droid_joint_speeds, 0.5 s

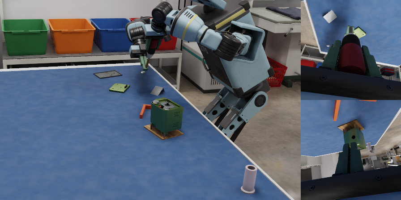R joints 113 14 -83 87 -80 48 -23, 518 142 190, 0 76 -65, -100 0 0, 2. L joints 132 54 -78 94 -59 90 -44, 518 229 319, 0 -51 -86, 100 0 0, 37. Torso joints 363. Base. Camera 1136 2005 807, -31 -88 -37, -95 31 5

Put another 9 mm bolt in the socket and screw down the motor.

[0.02, -0.03, 0.02, -0.02, 0.01, 0.01, 0.02, 0.98, 0.00, 0.00, 0.00, 0.00, 0.00, 0.00, 0.00, 1.00, 0.000, 0.000, 0.000, 0.000]
